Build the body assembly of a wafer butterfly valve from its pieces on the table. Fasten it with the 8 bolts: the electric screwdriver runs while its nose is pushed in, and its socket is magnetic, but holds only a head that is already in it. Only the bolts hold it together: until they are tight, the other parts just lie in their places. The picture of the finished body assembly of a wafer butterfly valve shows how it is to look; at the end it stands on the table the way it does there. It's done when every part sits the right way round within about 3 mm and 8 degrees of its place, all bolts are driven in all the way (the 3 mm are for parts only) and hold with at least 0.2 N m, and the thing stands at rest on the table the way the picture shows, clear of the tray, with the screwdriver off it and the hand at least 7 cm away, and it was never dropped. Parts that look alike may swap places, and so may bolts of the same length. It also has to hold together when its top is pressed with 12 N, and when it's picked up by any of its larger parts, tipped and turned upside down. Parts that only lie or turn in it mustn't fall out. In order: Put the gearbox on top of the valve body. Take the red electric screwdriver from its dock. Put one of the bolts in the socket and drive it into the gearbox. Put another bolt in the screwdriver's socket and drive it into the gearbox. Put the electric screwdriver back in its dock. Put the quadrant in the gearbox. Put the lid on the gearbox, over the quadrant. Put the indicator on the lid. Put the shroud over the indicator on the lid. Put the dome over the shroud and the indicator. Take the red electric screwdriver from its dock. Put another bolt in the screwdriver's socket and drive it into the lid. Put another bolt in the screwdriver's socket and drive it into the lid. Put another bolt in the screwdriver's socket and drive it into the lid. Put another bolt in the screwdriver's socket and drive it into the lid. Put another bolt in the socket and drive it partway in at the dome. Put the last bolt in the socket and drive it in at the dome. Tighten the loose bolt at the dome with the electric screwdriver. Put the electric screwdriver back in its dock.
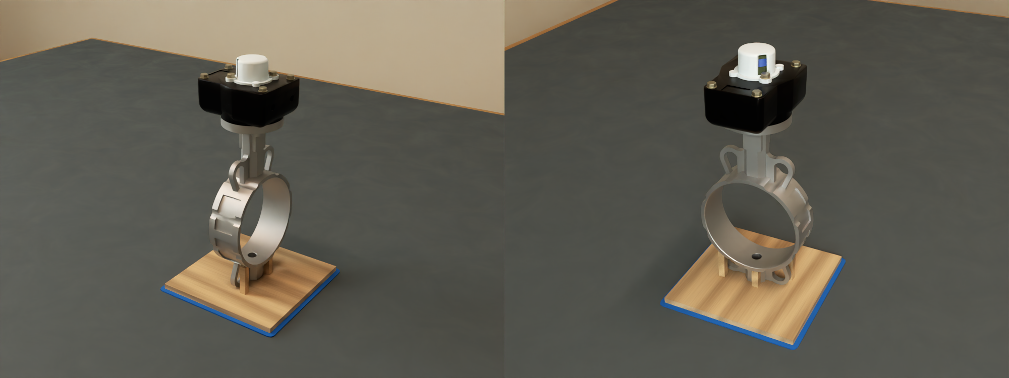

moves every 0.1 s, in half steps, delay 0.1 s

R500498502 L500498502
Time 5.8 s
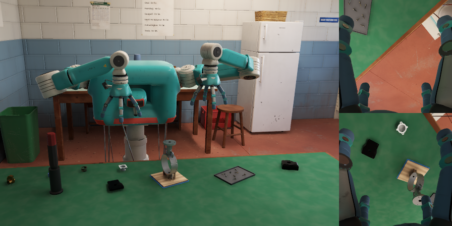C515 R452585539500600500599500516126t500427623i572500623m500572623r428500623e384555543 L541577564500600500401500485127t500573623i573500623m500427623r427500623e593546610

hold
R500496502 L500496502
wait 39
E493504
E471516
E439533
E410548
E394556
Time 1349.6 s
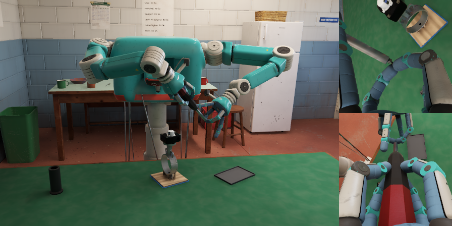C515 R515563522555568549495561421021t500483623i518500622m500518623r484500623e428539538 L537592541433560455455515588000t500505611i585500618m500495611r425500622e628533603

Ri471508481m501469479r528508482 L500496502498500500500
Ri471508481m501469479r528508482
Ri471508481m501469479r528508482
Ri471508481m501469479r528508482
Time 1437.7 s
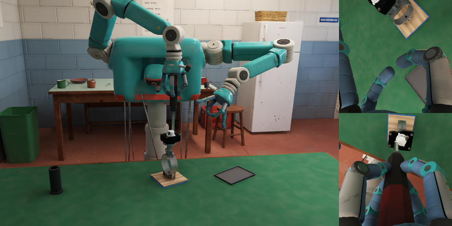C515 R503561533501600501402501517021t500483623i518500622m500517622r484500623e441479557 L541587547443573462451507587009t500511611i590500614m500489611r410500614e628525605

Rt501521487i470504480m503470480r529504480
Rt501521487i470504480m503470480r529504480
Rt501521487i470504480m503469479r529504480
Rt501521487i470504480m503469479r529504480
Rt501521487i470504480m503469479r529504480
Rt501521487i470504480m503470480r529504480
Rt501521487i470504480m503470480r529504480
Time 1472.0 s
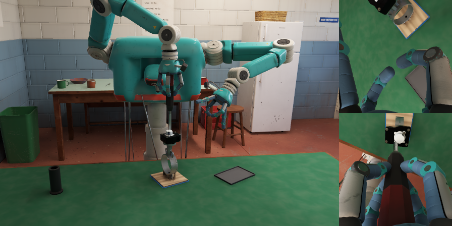C515 R500561534501600501402501517021t500483623i518500622m500517623r484500623e438476558 L541587547443573462451507587009t500511611i590500614m500489611r410500614e628525605

Rt501521487i470502480m504469479r529502480
Rt501521487i470502480m504469479r529502480
Rt501521487i470502480m504469479r529502480
Rt501521487i470502480m504469479r529502480
Rt501521487i470502480m504469479r529502480
Rt501521487i470502480m504469479r529502480
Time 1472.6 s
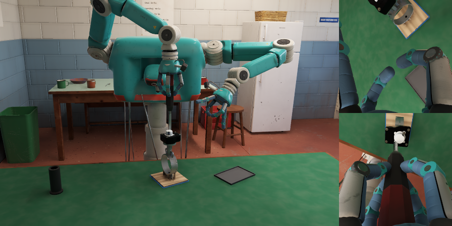C515 R500561534501600501402501517021t500483623i518500622m500517623r484500623e438476558 L541587547443573462451507587009t500511611i590500614m500489611r410500614e628525605

Rt501521487i470502480m504469479r529502480
Rt501521487i470502480m504469479r529502480
Rt501521487i470502480m504469479r529502480
Rt501521487i470502480m504469479r529502480
Rt501521487i470502480m504469479r529502480
Rt501521487i470502480m504469479r529502480
Rt501521487i470502480m504469479r529502480
Rt501521487i470502480m504469479r529502480
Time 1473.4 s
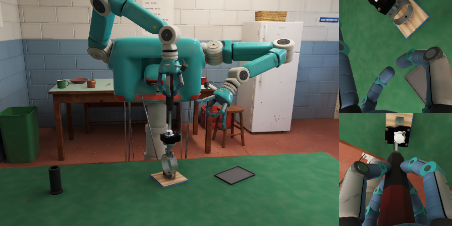C515 R500561534501600501402501517021t500483623i518500622m500517623r484500623e438476558 L541587547443573462451507587009t500511611i590500614m500489611r410500614e628525605

Rt501521487i470502480m504469479r529502480
Rt501521487i470502480m504469479r529502480
Rt501521487i470502480m504469479r529502480
Rt501521487i470502480m504469479r529502480
Rt501521487i470502480m504469479r529502480
Rt501521487i470502480m504469479r529502480
Rt501521487i470502480m504469479r529502480
Rt501521487i470502480m504469479r529502480
Rt501521487i470502480m504469479r529502480
Rt501521487i470502480m504469479r529502480
Rt501521487i470502480m504469479r529502480
Rt501521487i470502480m504469479r529502480
Rt501521487i470502480m504469479r529502480
Rt501521487i470502480m504469479r529502480
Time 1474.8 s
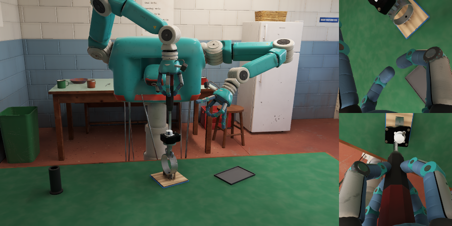C515 R500561534501600501402501517021t500483623i518500622m500517623r484500623e438476558 L541587547443573462451507587009t500511611i590500614m500489611r410500614e628525605

Rt501521487i470502480m504469479r529502480
Rt501521487i470502480m504469479r529502480
Rt501521487i470502480m504469479r529502480
Rt501521487i470502480m504469479r529502480
Rt501521487i470502480m504469479r529502480
Rt501521487i470502480m504469479r529502480
Rt501521487i470502480m504469479r529502480
Rt501521487i470502480m504469479r529502480
Rt501521487i470502480m504469479r529502480
Rt501521487i470502480m504469479r529502480
Rt501521487i470502480m504469479r529502480
Rt501521487i470502480m504469479r529502480
Rt501521487i470502480m504469479r529502480
Rt501521487i470502480m504469479r529502480
Rt501521487i470502480m504469479r529502480
Rt501521487i470502480m504469479r529502480
Rt501521487i470502480m504469479r529502480
Rt501521487i470502480m504469479r529502480
Rt501521487i470502480m504469479r529502480
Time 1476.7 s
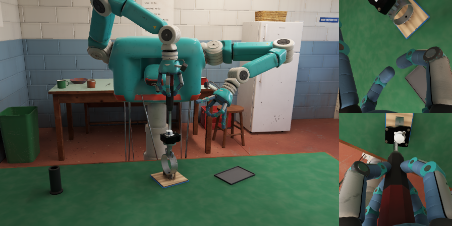C515 R500561534501600501402501517021t500483623i518500622m500517623r484500623e438476558 L541587547443573462451507587009t500511611i590500614m500489611r410500614e628525605

Rt501521487i470502480m504469479r529502480
Rt501521487i470502480m504469479r529502480
Rt501521487i470502480m504469479r529502480
Rt501521487i470502480m504469479r529502480
Rt501521487i470502480m504469479r529502480
Rt501521487i470502480m504469479r529502480
Rt501521487i470502480m504469479r529502480
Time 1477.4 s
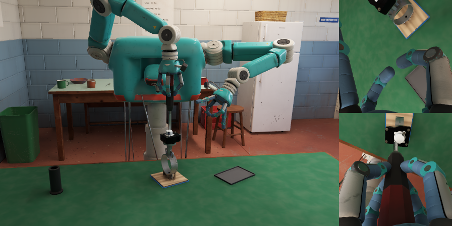C515 R500561534501600501402501517021t500483623i518500622m500517623r484500623e438476558 L541587547443573462451507587009t500511611i590500614m500489611r410500614e628525605

Rt501521487i470502480m504469479r529502480
Rt501521487i470502480m504469479r529502480
Rt501521487i470502480m504469479r529502480
Rt501521487i470502480m504469479r529502480
Rt501521487i470502480m504469479r529502480
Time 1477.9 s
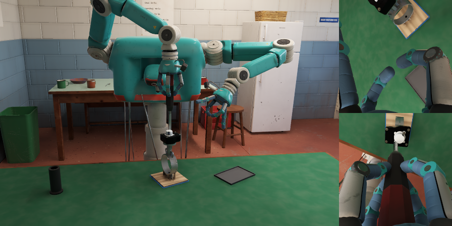C515 R500561534501600501402501517021t500483623i518500622m500517623r484500623e438476558 L541587547443573462451507587009t500511611i590500614m500489611r410500614e628525605

R500492502t501521487i470502480m504469479r529502480
Rt501521487i470502480m504469479r529502480
R502492500t501521487i470502480m504469479r529502480
R504494499t501521487i470502480m504469479r529502480
R504494501t501521487i470502480m504469479r529502480
